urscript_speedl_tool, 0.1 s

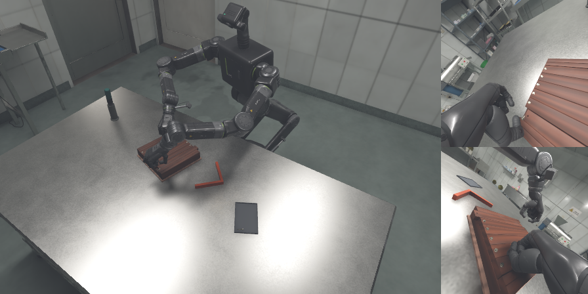R -253 1022 1148, -1 93 -36, -7 -36 -93, 0, tips 34 68 98, 21 43 63, 5 40 64, -10 38 59, -22 37 55. L -283 980 935, 0 100 -1, 99 0 16, 11, tips 18 -29 106, 18 -66 107, 6 -43 74, -10 -40 66, -21 -39 59. Base. Camera 1059, 0 68 73, 100 -1 0

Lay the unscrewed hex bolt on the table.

speedl(in_tool([0.000, 0.000, 0.000, 0.00, 0.00, 0.00]), a=5) # right
rq_move(255) # right
set_thumb([0.000, 0.000, 0.000]) # right
set_index([0.000, 0.000, 0.000]) # right
set_middle([0.000, 0.000, 0.000]) # right
set_ring([0.000, 0.000, 0.000]) # right
set_little([0.000, 0.000, 0.000]) # right
speedl(in_tool([-0.011, 0.008, 0.000, 0.00, 0.00, -0.63]), a=5) # left
rq_move(227) # left
set_thumb([0.000, 0.000, 0.000]) # left
set_index([0.000, 0.000, 0.000]) # left
set_middle([0.000, 0.000, 0.000]) # left
set_ring([0.000, 0.000, 0.000]) # left
set_little([0.000, 0.000, 0.000]) # left
set_base([0.000, 0.000, 0.00])
